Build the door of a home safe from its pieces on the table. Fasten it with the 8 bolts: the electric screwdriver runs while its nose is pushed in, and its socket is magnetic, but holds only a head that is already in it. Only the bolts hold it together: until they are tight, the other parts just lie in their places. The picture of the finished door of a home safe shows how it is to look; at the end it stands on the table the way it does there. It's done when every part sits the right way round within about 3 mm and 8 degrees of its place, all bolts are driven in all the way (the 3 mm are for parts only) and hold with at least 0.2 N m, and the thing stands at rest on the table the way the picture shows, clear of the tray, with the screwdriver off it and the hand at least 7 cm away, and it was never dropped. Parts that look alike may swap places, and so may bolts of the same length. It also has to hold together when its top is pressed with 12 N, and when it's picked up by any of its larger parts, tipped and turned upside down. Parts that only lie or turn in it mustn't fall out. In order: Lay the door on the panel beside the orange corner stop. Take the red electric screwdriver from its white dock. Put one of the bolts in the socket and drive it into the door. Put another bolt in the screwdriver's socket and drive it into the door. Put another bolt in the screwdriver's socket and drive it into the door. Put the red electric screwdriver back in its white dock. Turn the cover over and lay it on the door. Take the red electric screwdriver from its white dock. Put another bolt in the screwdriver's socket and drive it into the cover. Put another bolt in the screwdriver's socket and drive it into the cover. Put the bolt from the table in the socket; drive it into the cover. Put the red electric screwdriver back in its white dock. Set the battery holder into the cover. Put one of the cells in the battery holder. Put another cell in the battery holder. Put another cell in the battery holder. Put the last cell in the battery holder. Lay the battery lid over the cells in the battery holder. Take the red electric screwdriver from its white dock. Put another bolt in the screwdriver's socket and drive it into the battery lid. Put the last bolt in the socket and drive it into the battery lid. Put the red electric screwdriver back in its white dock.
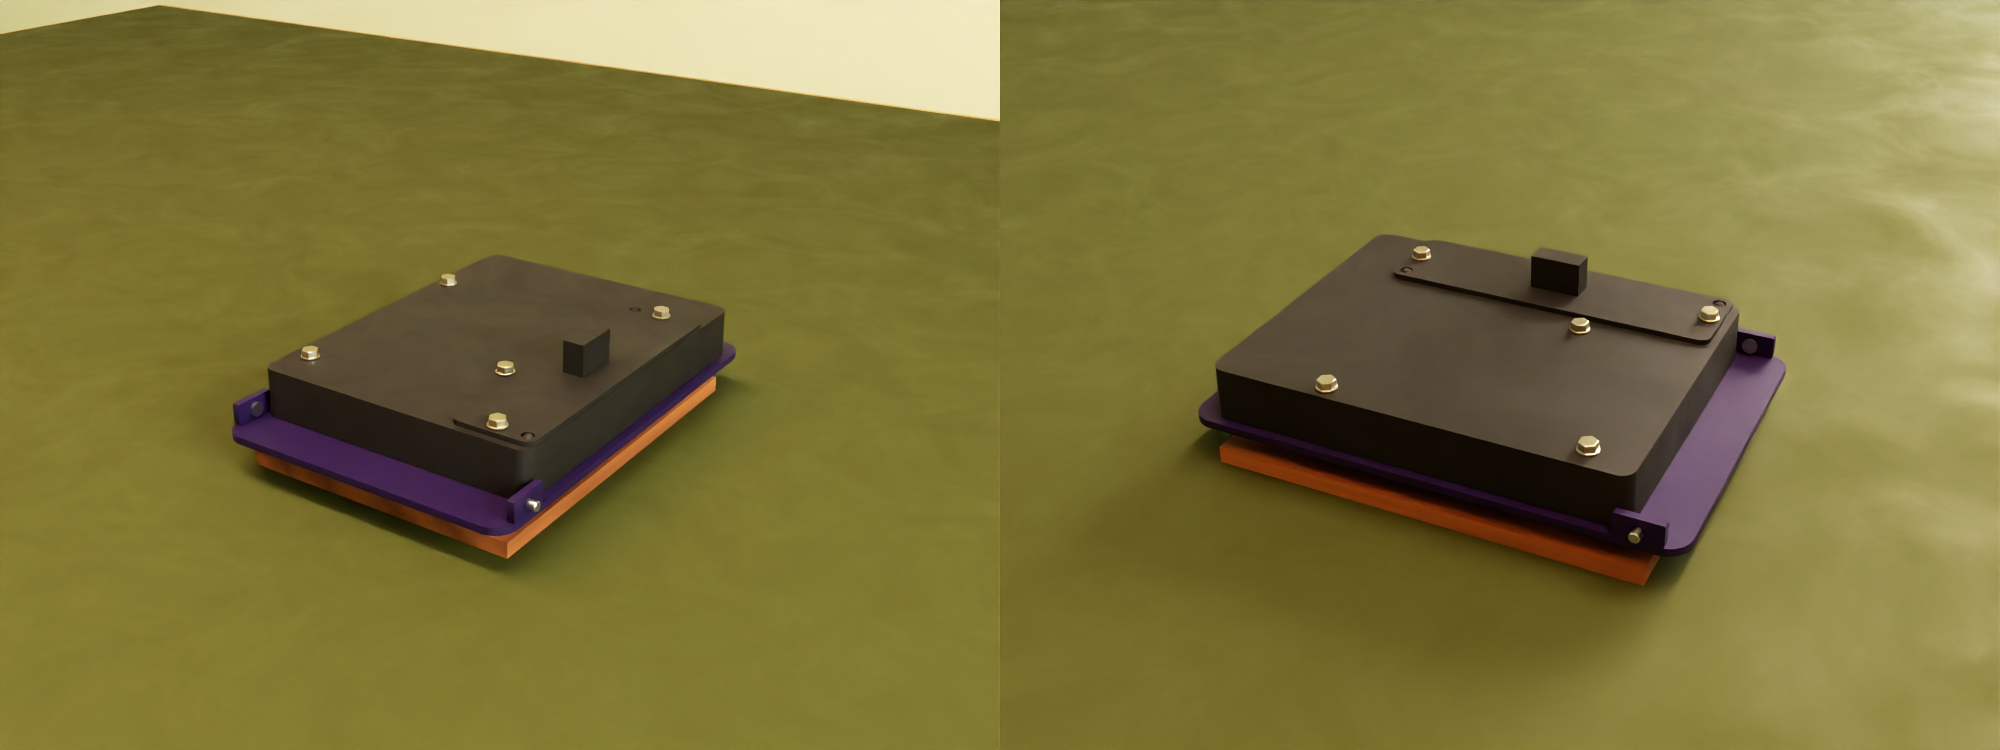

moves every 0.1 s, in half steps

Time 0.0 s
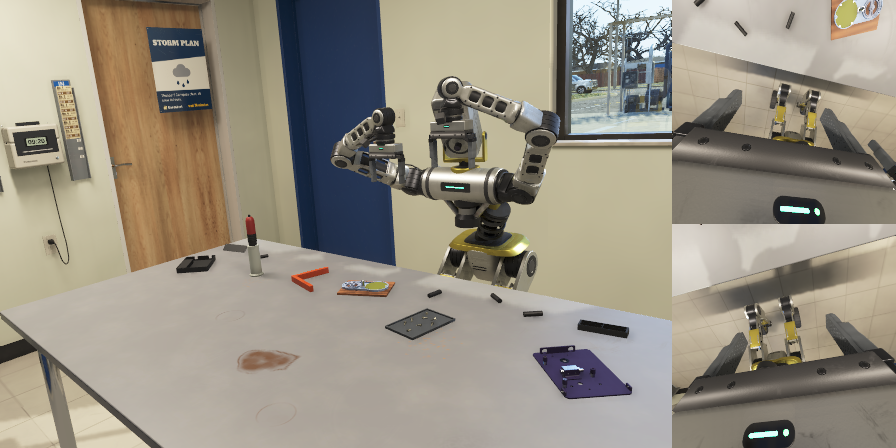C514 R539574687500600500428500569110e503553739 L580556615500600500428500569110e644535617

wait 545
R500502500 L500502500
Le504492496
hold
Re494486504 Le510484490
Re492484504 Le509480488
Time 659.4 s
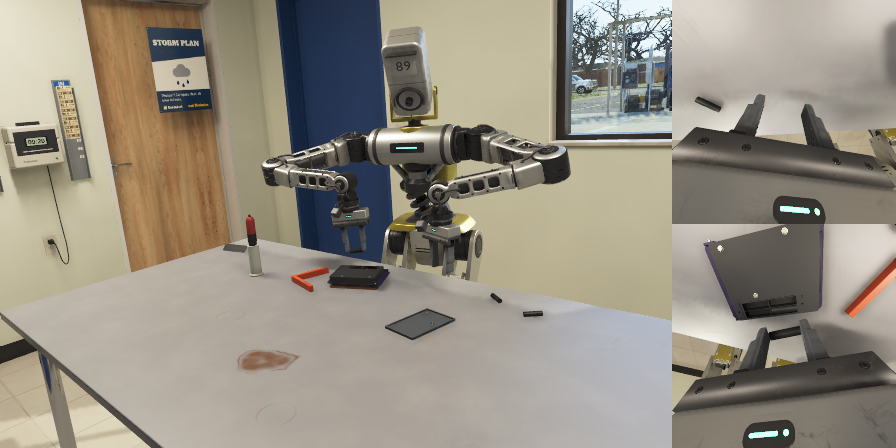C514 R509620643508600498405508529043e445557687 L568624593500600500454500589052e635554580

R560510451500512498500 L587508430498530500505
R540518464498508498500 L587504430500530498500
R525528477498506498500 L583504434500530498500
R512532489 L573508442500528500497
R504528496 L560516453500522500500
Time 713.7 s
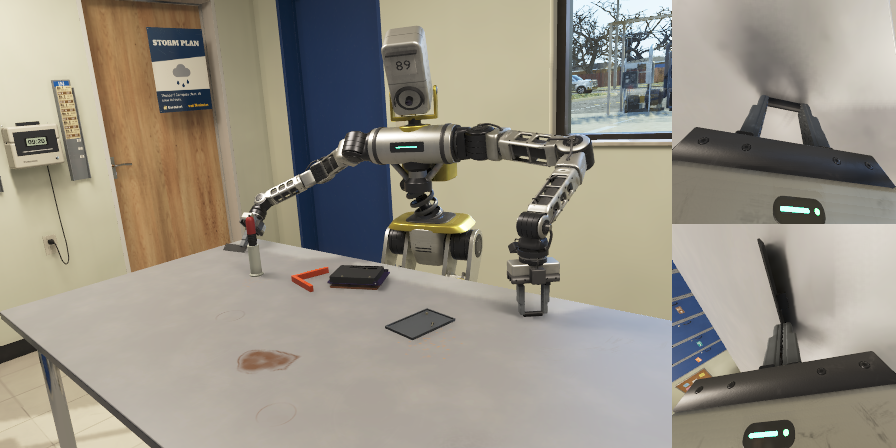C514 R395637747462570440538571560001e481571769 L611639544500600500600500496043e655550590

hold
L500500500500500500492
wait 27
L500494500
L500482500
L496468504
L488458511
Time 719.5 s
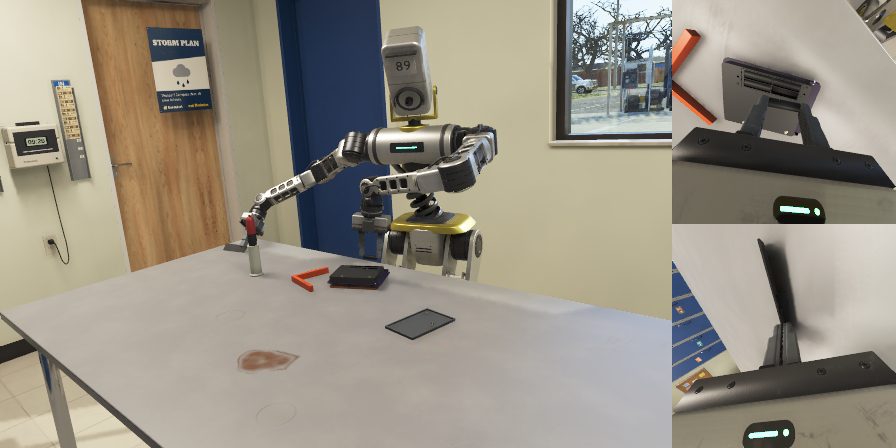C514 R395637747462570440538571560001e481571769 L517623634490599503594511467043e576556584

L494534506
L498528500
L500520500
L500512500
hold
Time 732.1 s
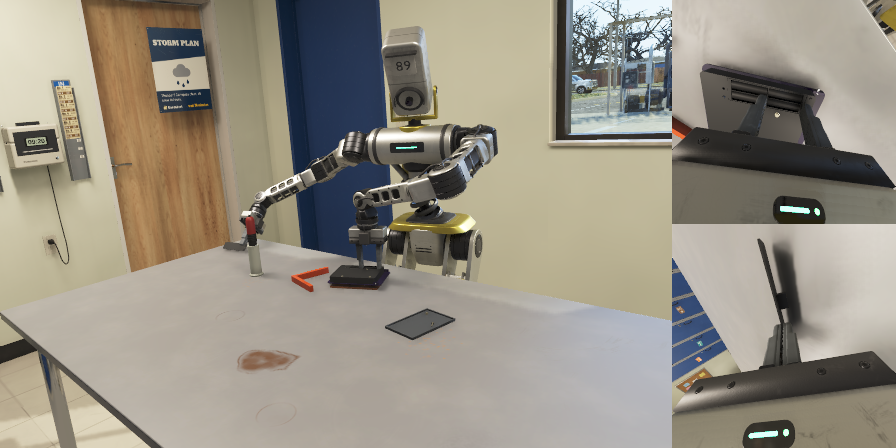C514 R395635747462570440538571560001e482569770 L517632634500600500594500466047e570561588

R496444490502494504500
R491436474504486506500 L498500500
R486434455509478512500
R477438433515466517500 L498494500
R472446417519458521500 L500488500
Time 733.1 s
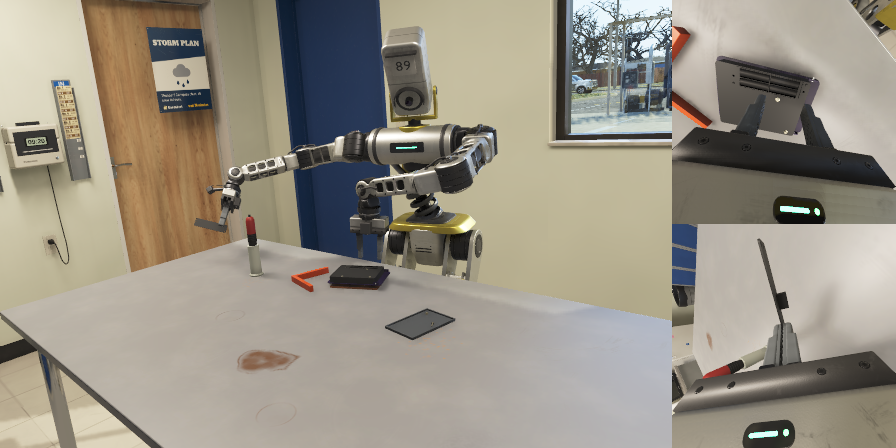C514 R384606713478575438472556578001e466554763 L518622631494600503593507465042e576556584

R466452406515448523500 L517438441515508529492
R465452404513448525500 L521438431520510533500
R468452405509448526500 L523438427520512537494
R476456407509448524500 L522438425520512539500
R488464406509448524500 L522440425520510537494
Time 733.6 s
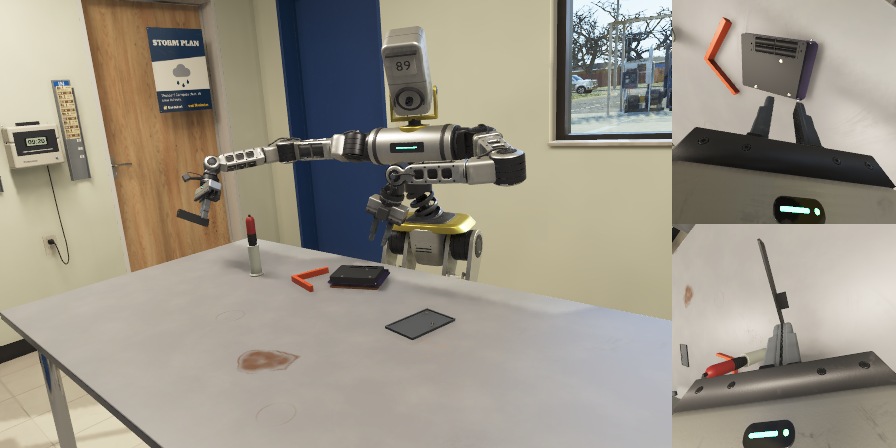C514 R375593688490579439427536558001e449544743 L523605614465591521582541461028e610553575

R508474406507448524500 L521442427518510535500
R526482407505446524500 L517450435516510535500
R546490408503446524500 L508466452511508529500
R558498407501446524500 L496486468509504522500
R564502409499446524500 L483508489507502512500
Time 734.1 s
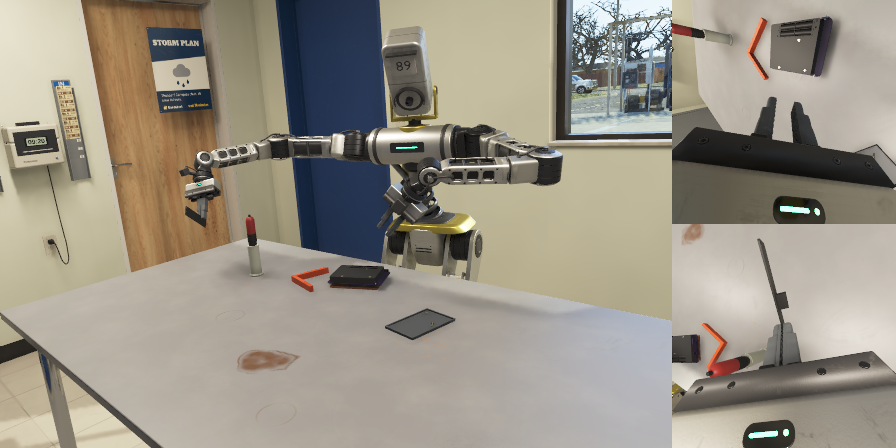C514 R384589663503581441402515516001e445540732 L526594599443574535564567462022e630556578

R566502409499446522500 L476524505504502506503e484512497
R568500409499446522500e490486466 L475530513
R570500411497446522500 L479526513
R576500416495446522500 L484520511
R581506426493446520500 L490514508498500500503
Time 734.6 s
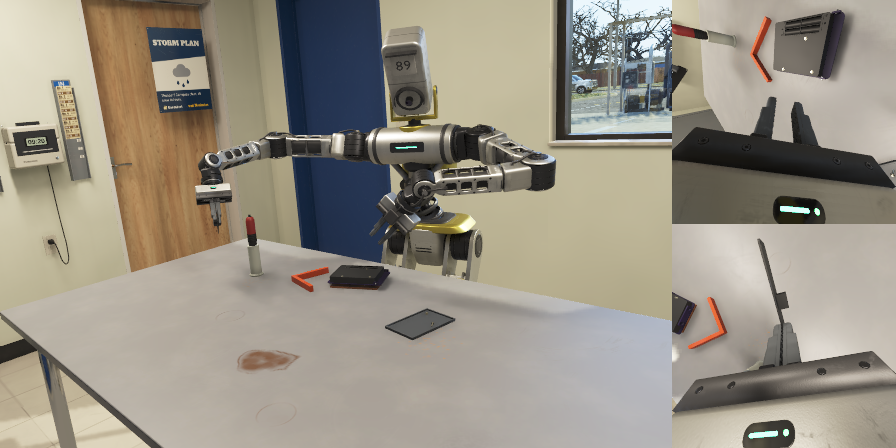C514 R403589639515581444406493466001e443538724 L521600601441572537562569463025e625558578

R587510436493446520500e497496478 L494506504498500500495
R596514445491446520500 L498502502500500500500
R602514455489446521500
R604514461489446519500
R606516463487446519500e497498484
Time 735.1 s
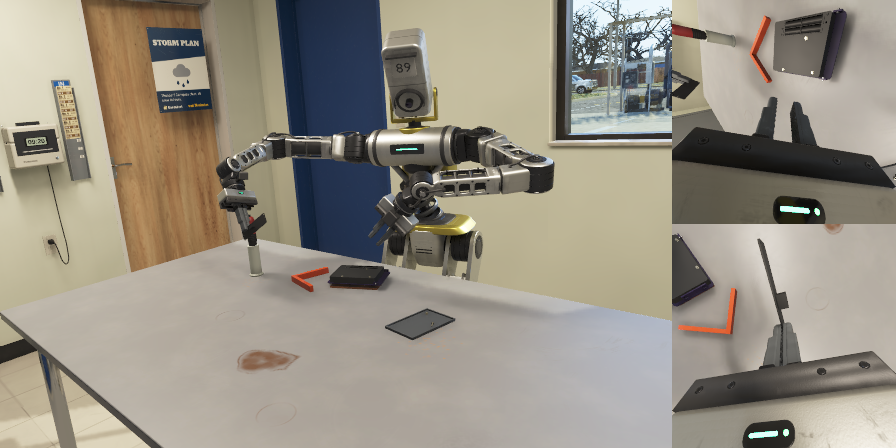C514 R429593626527581447437473427001e442538720 L520601601441572537562569463020e624560577

R606516461485444519500
R606516461485446517500
R606518461485446517500
R606516459481446517500e496500456
R606514461479448515500
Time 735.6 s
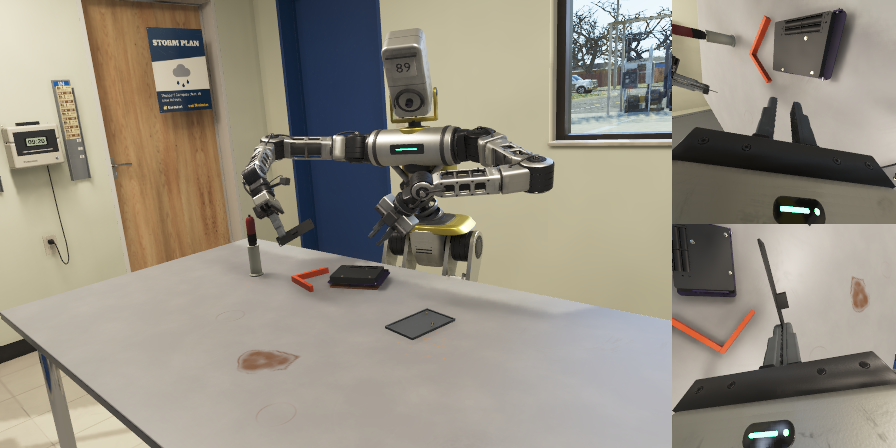C514 R454597616538579452480456412001e441538712 L520601601441572537562569463020e624560577

R606516463479448515500
R606518463479448515500e501508442 L500500500
R606516461477448515500
R606516461475448515500
R606514461475448513500e511516427
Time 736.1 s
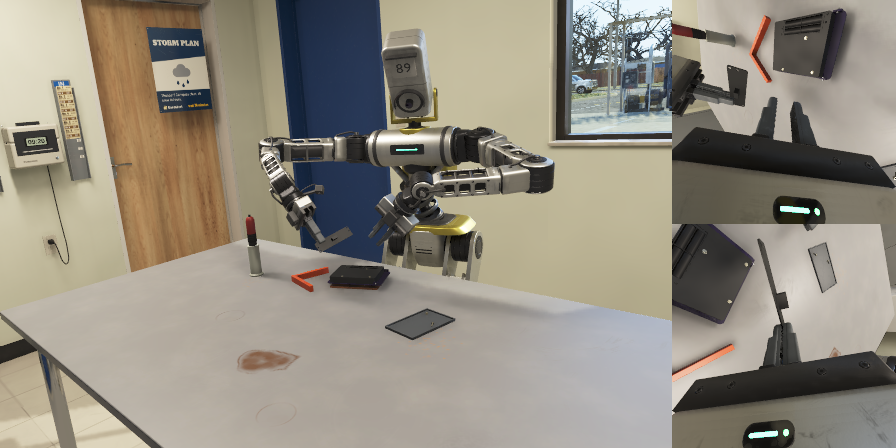C514 R486602605550576458533438428001e442541696 L520601601441572537562569463020e624560577

R602514461474452511500
R592514464474458509500e517516433
R577516472478464509500
R553508479484474507500
R533504486490484504500
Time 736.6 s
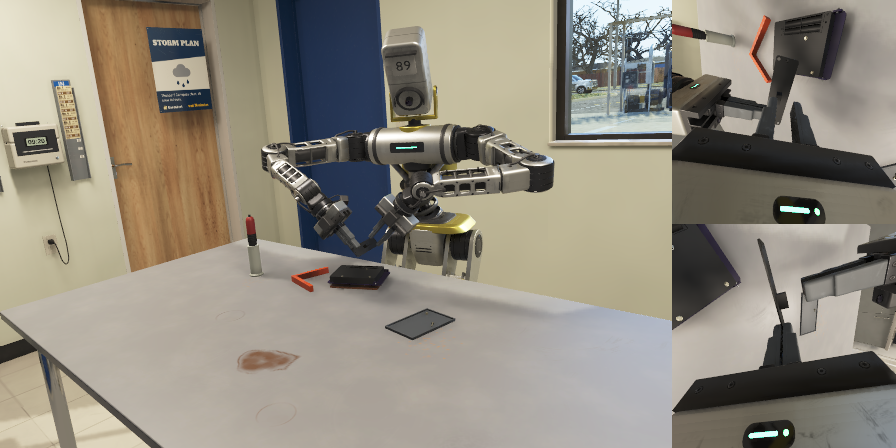C514 R508605597558572463560431459001e446545680 L520601601441572537562569463020e624559578

R516502495496492502500
hold
hold
hold
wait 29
L498504500502500504500
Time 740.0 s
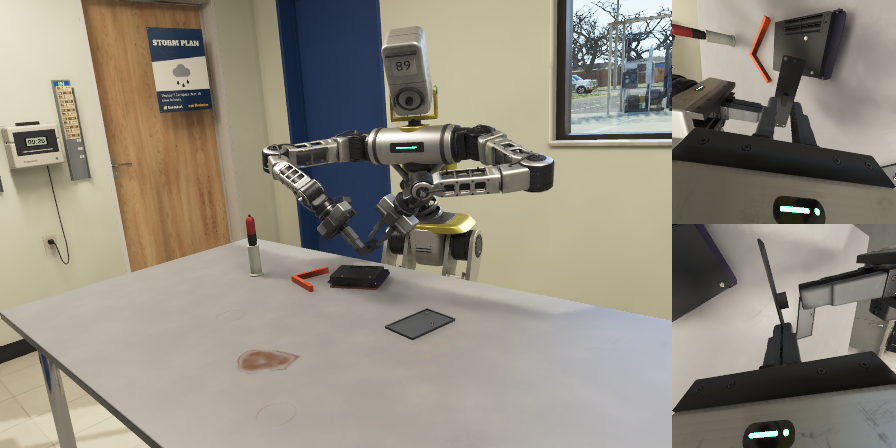C514 R510605596559572463562431462001e447546678 L520601601441572537562569463020e624559578

L494510502502498506500
L490518506502498506500
L484520511502500504500
L484518509
L488512505500500502500
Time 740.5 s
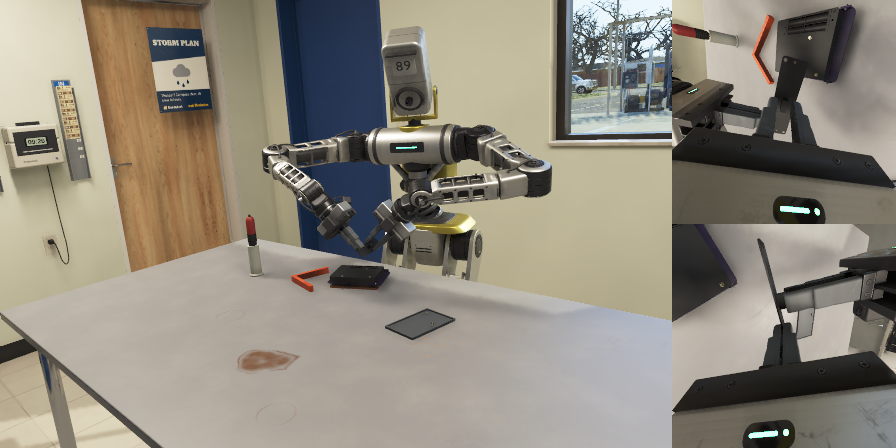C514 R510605596559572463562431462001e447546678 L517605603438569538559572464020e623562578

L494506504
hold
L500500500
hold
L500500500500500500480
hold
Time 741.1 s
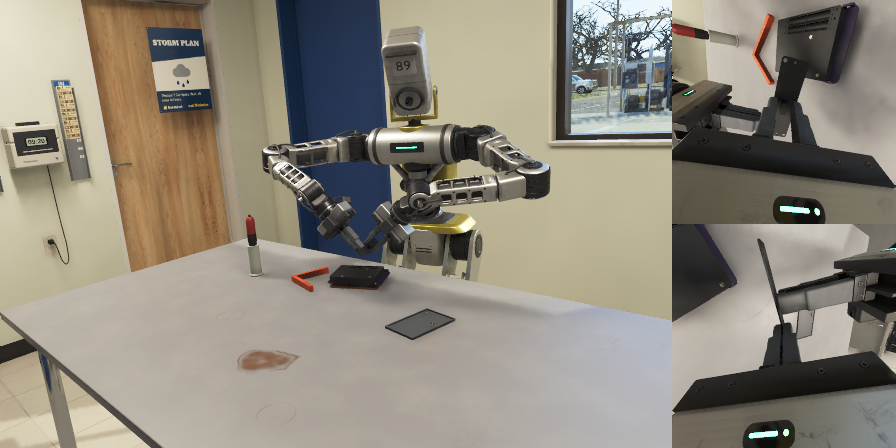C514 R510605596559572463562431462001e447546678 L516606603438569538559573464012e622563578

hold
hold
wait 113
R500500500500500498514
R500500500500500498509
R500500500500500500500
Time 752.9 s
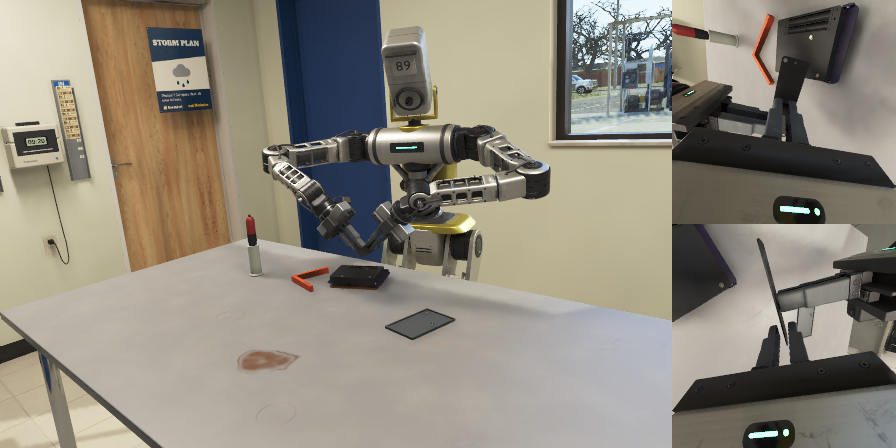C514 R510605596559572463561430462010e447546679 L516606603438569538559573464007e622563578

hold
hold
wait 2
R498496502
R492490504 L500502500502498498500
R482478511 L500504504502494494500
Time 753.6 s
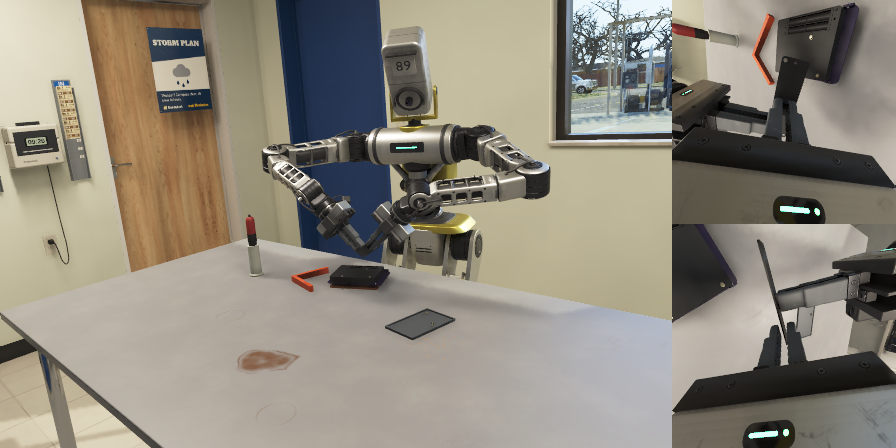C514 R510604597559572463561431462010e446546679 L516606603438569538559573465007e622563578

R469466521502502500503 L499506512505486488500
R455454530504504500500e484472545 L497508522509478480500
R444452541512512499505 L495512528513470469500e466486492
R434458549520522499500e487466563 L494514536514460463500
R425472560532534498504 L494520540516452459500
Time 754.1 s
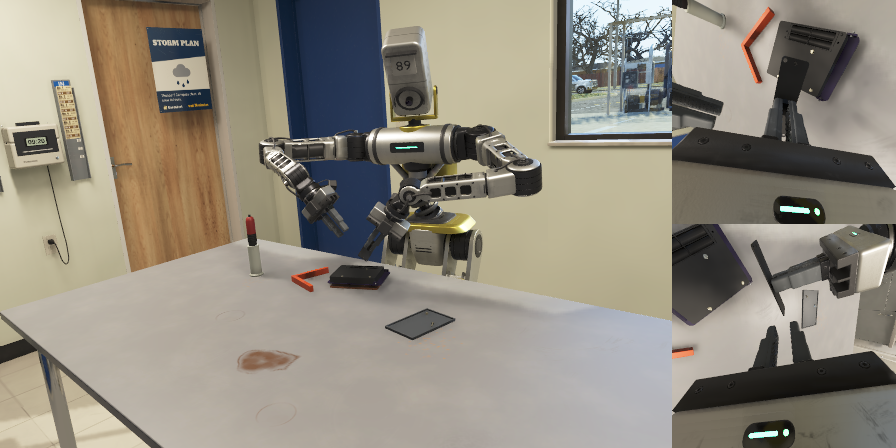C514 R497594606556575464557434451018e443540692 L515609610446578531579560487007e615561576

R417474566540544498500 L494516542516450459500
R411484574544552498505e495470568 L494518542514448459500
R409490574546556500500 L494518542512446459500
R409490576544558500505 L494516540508442462500
R410492578542560502500 L496518542506442464500
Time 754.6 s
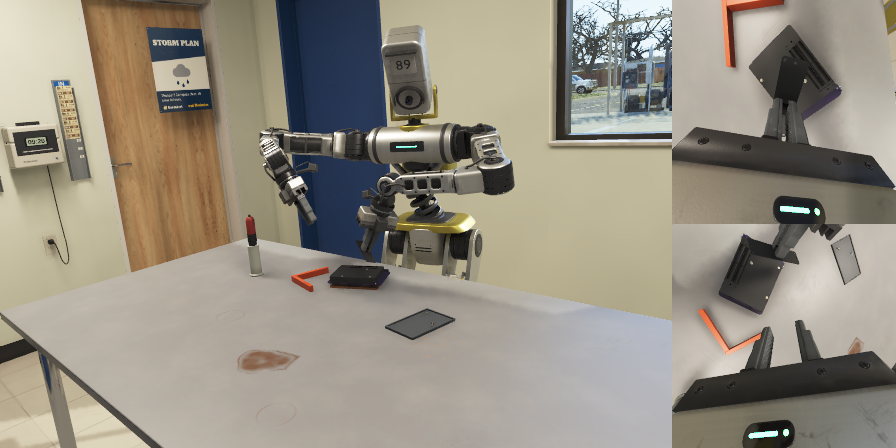C514 R474589624542587472523460411032e441533711 L514614621465592520590526535007e597558577

R408490578540562504504e509492560 L494514542504442466500
R409490576538564506500 L494516542500440466500e419498524
R409488576536566508505 L496516540498438468500
R409486576533566510500 L496514540495440470500
R409486576531568511505 L498518538495444474500
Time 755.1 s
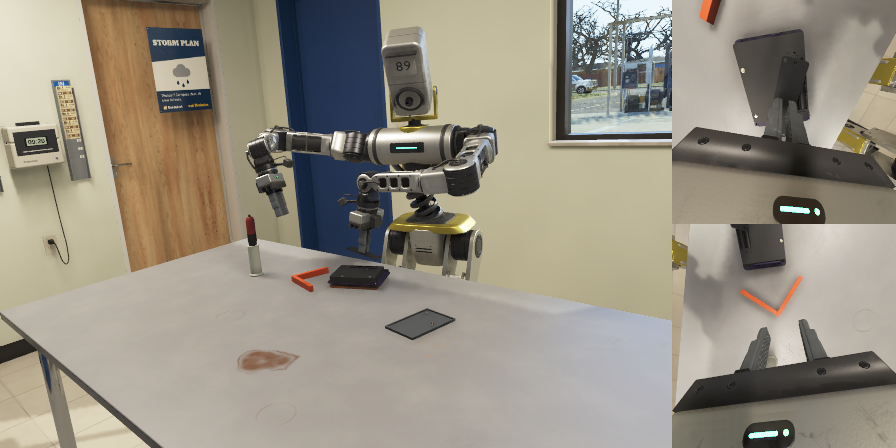C514 R452586642525595482474489404041e444533726 L513617631485599508566504575007e576559584

R407486576529568513500 L498520532495450478500
R409488576525568515500 L497526526495460484500
R413490574523566515500 L497532518495474488500
R421498566519560515500 L498534510498486494500
R436514553515548513500 L500534504500494498500
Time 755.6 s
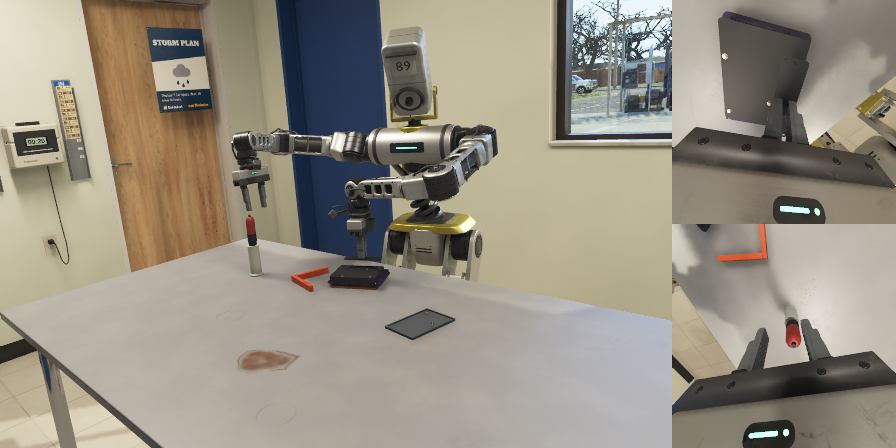C514 R427583663505600495421501439046e446537734 L512625638500600500535500594007e566563591

R456530536510534510505 L502530502
R473548521506520506500 L500520502
R486560509 L500510500
R496568504502502502497 L500504498
R500566500
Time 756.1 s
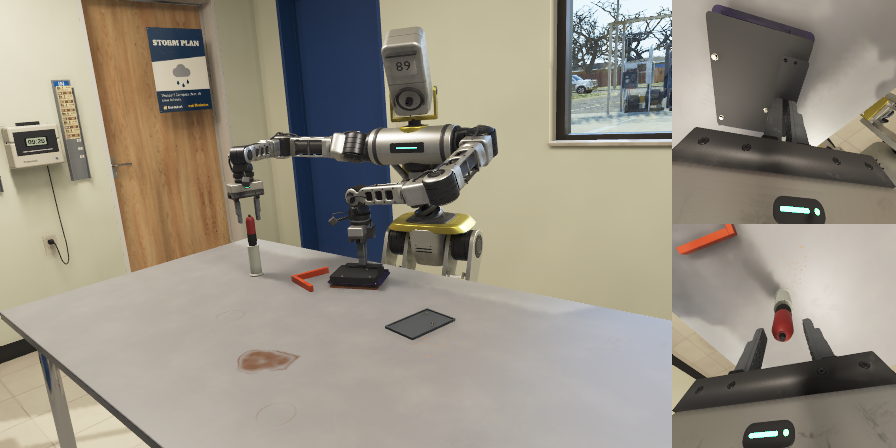C514 R421594669500600500412500453051e446540736 L512630638500600500534499594007e567565592

R500558500
R500546500 L500500500
R500532500
R500518500
R500508500
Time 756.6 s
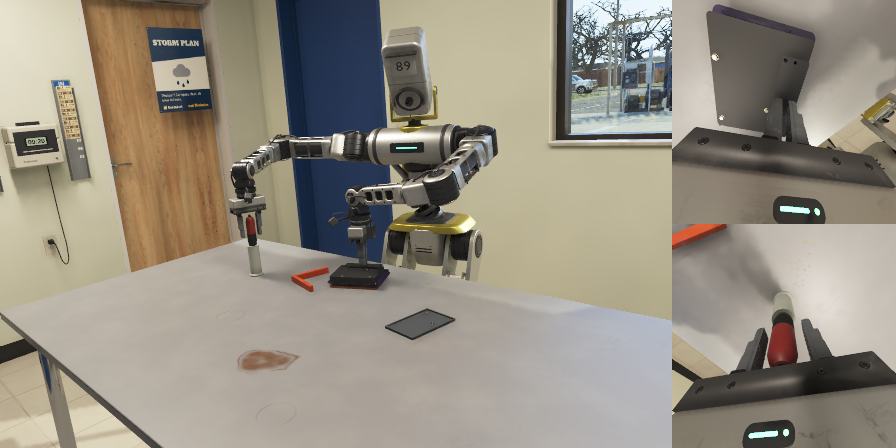C514 R421607669500600500412500453048e446541736 L512630638500600500534499594007e567565592

hold
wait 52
L500502500
L502504500
L502506500
L500506500
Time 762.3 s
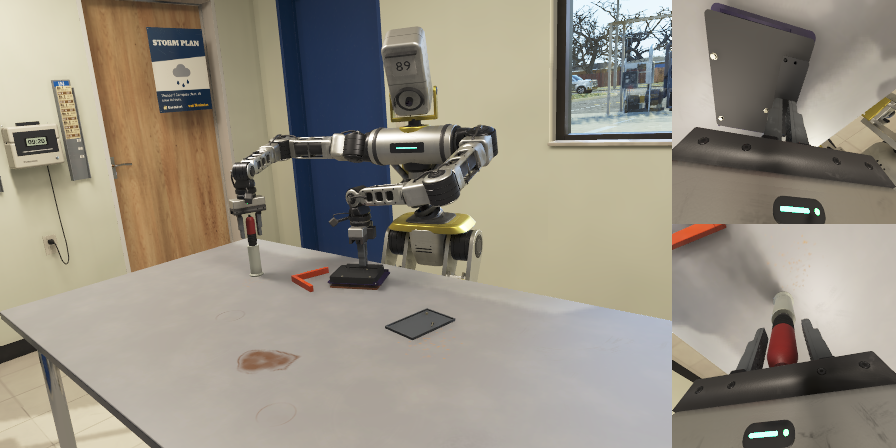C514 R421607669500600500412500453048e446541735 L512630638500600500534500594007e567566592

L500504498
L500504500
hold
L500502500
L500502500
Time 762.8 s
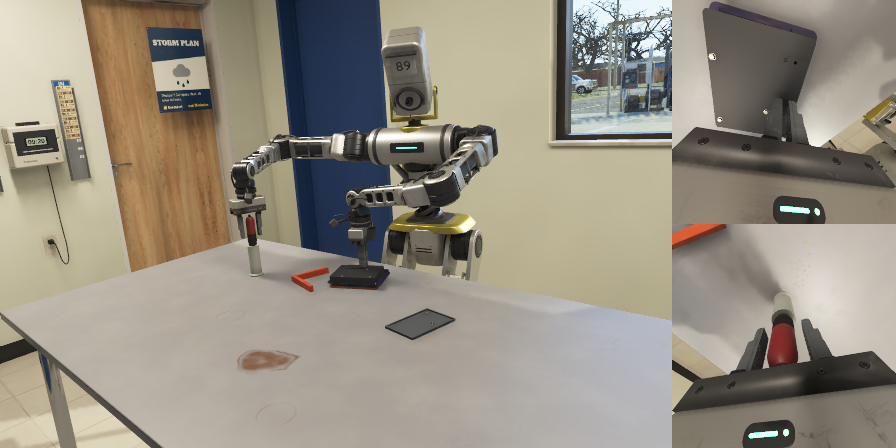C514 R421607669500600500412500453048e446541735 L512631638500600500534500594007e567566592

hold
hold
hold
hold
hold
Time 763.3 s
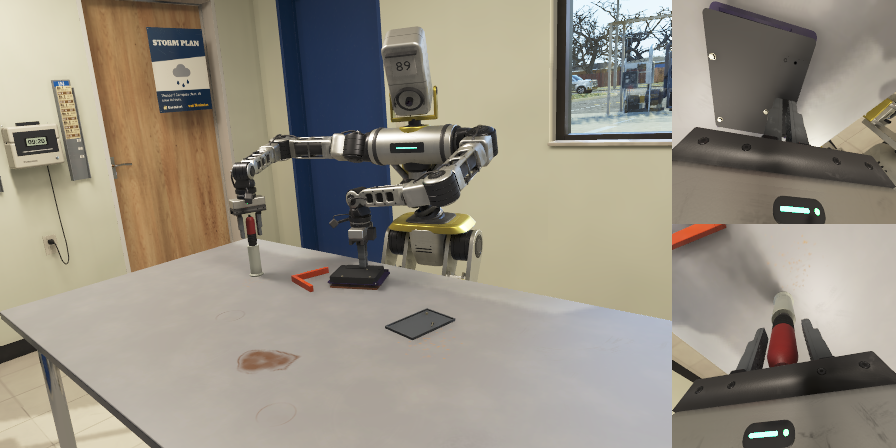C514 R421607669500600500412500453048e446541735 L512631638500600500534500594007e567566592

hold
hold
hold
hold
hold
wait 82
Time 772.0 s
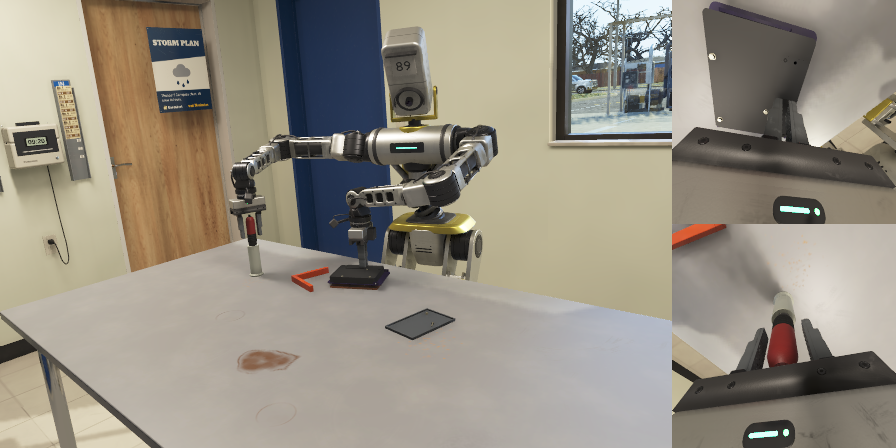C514 R421607669500600500412500453048e446541735 L512631638500600500534500594007e567566592

L500502500500500500514
L500502500500500500509
hold
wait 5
L500498500
L500492500
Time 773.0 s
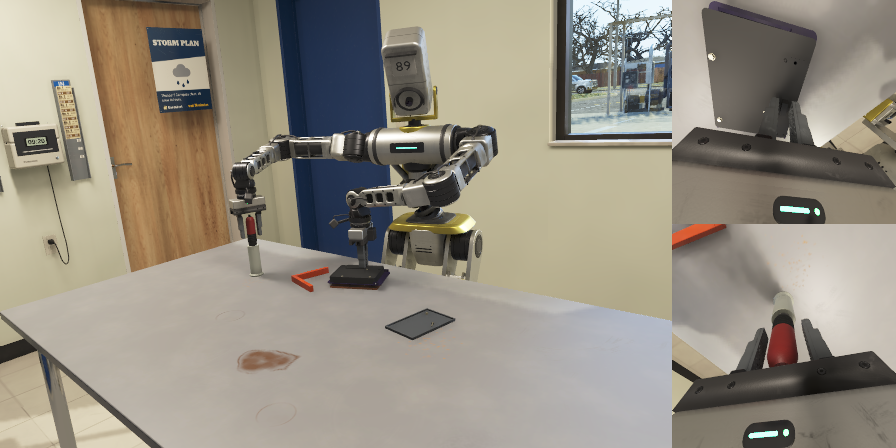C514 R421607669500600500412500453048e446541735 L512631638500600500534500594016e567566592

L500486498e496486496
L502474494500502500500
L503466488500506500500
L511464471500514500500
L520472451500524500500
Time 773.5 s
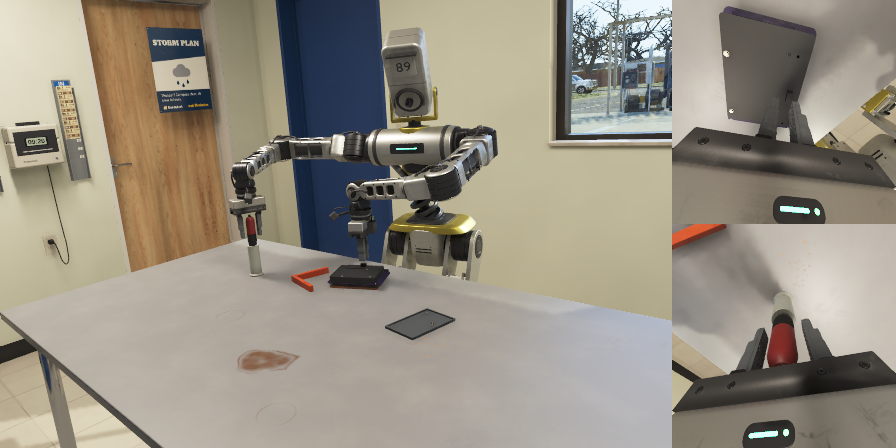C514 R421607669500600500412500453048e446542736 L513624635500600500539500592016e568561589

L529484429500534500500
L536496412500542500500
L540504404500546500500
L541508400500550500500
L541508398500550500500
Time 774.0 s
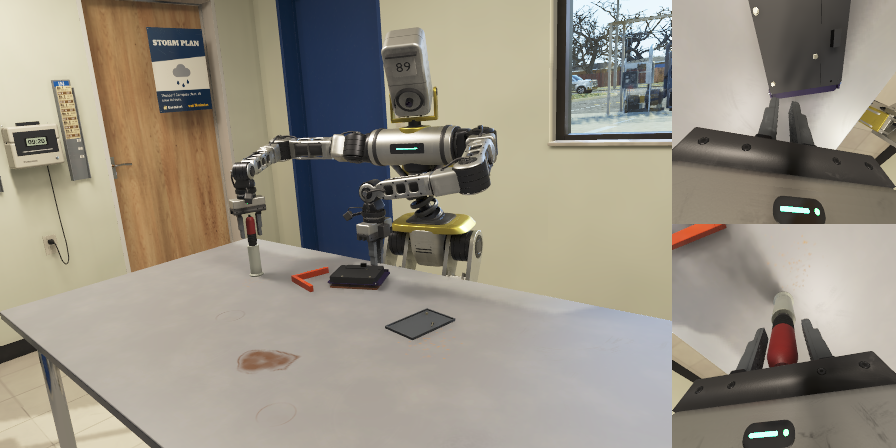C514 R421607669500600500412500453048e446542736 L523623612500600501570500571016e586557579

L539506398498550500500e567480479
L539508398498550500500
L539508398500550498500
L541508400500550498500
L539506400500550500500
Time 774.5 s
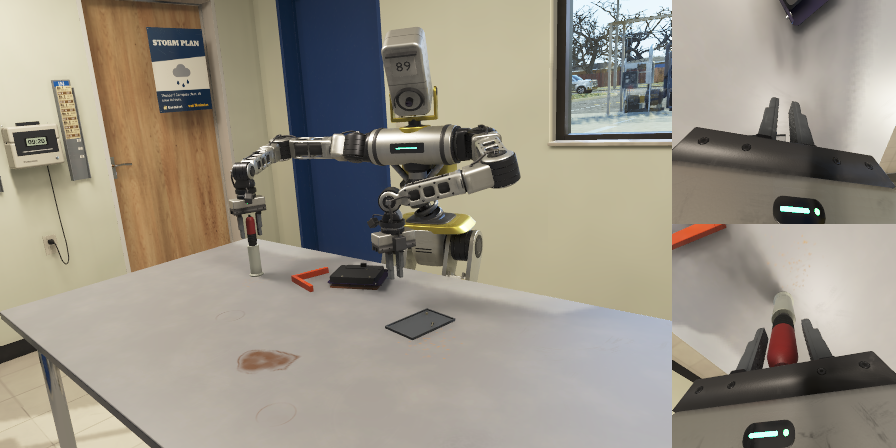C514 R421607669500600500412500453048e446542736 L532625588500600501593500537016e603554575

L539508400500552502500
L539508398498552500500
L541510398498550500500
L539510400500548500500e518494499
L538512406500546500500
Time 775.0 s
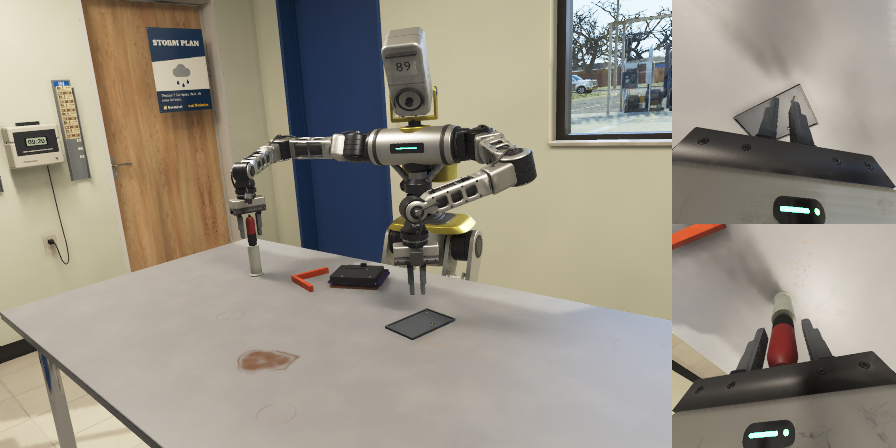C514 R421607669500600500412500453048e446542736 L544628558500600501599500488016e612553575

L532514416498542500500
L525524439498532500500
L514532459498522500500
L505532478500512500500
L502530492
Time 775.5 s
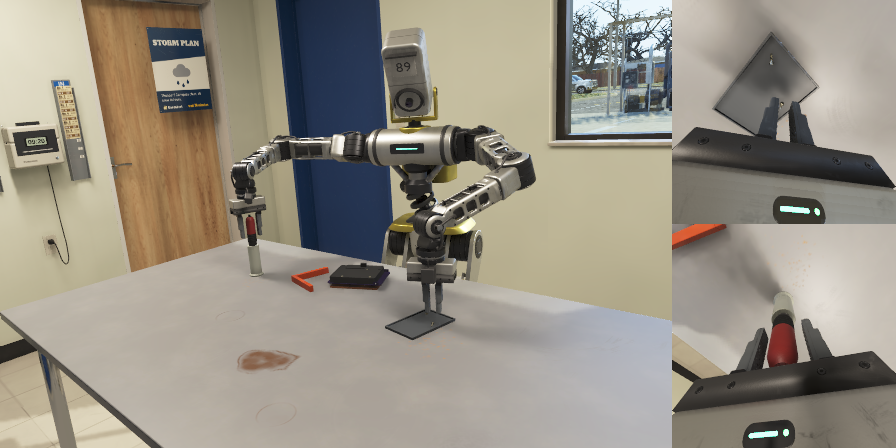C514 R421607669500600500412500453048e446542736 L550634543500600500593500463016e611557575

L500522498
L500516500
hold
hold
hold
hold
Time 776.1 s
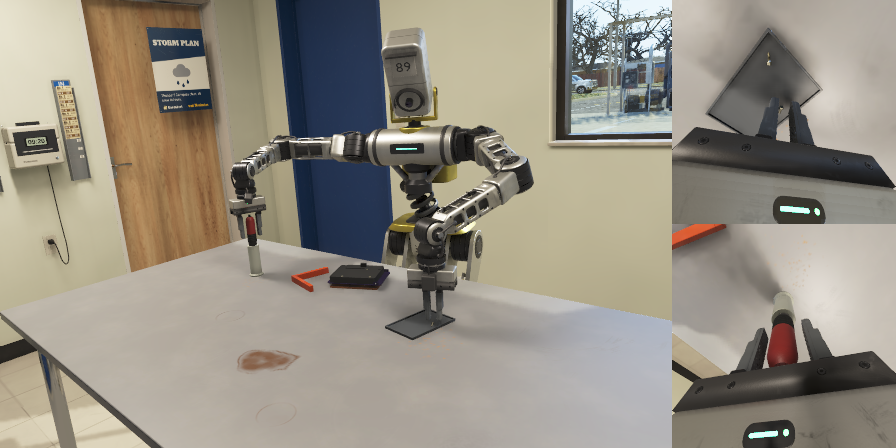C514 R421607669500600500412500453048e446542736 L550637543500600500593500463016e610558576

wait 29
L500502502500500500496
R502500500 L498502502
R502500500500500500460 L496504500500502500500
R500500500500500500460 L496506500
R500500500500500500463 L500510500
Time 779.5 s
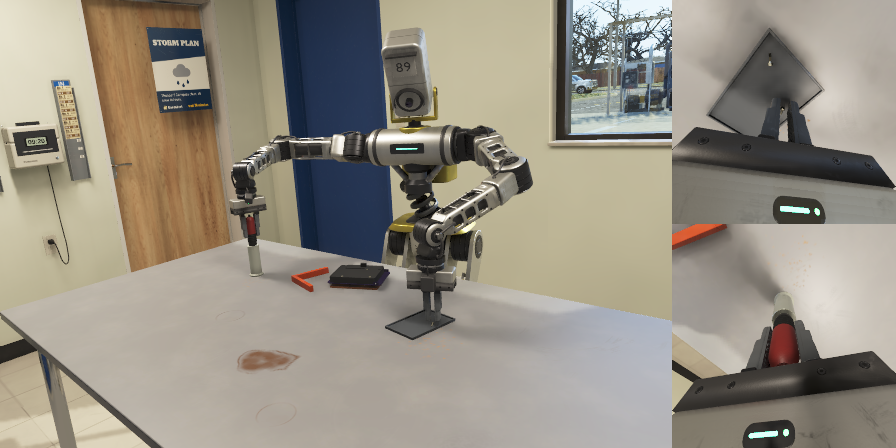C514 R421607669500600500412500453030e446542736 L550638543500600500592500462012e609559576

L500510500
L500508500
L500506500
L500504500
hold
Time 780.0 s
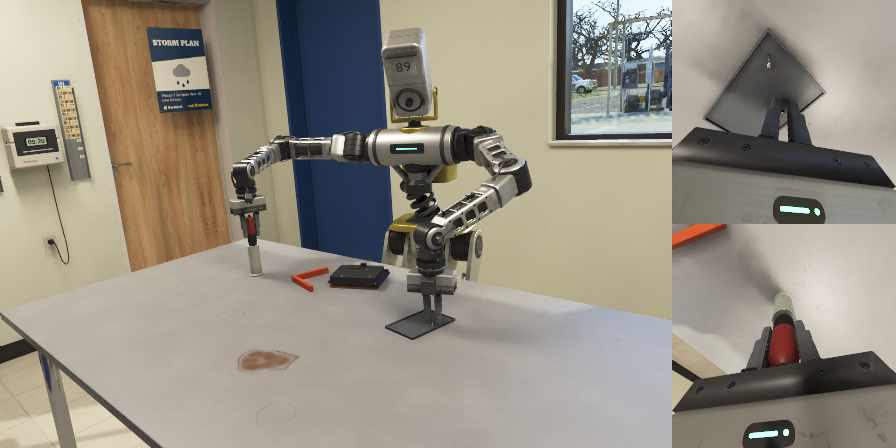C514 R421607669500600500412500453030e446542736 L550640543500600500592500462012e609560576

hold
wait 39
R500496500
R500492500 L500500498500500500488
R500476500
R500458500
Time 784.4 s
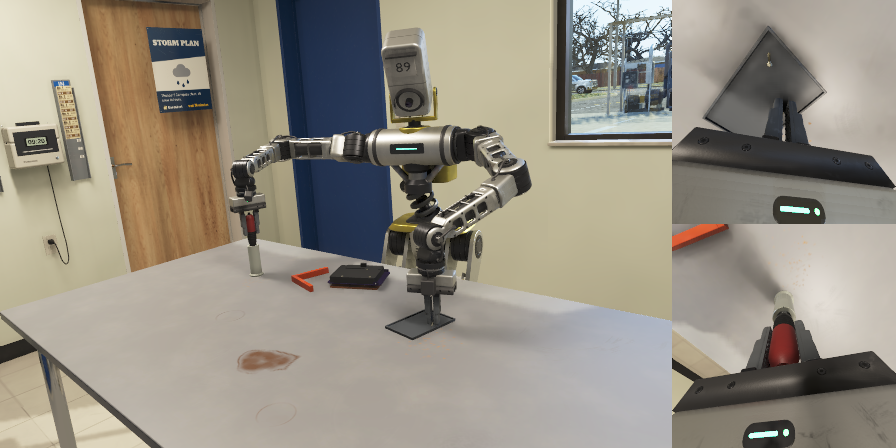C514 R421604669500600500412500453030e446542736 L550640543500600500593500462006e609560576

R500436498e502486504
R502422498
R502408498 L496502504
R500404500 L492502508
R506406496 L490500510
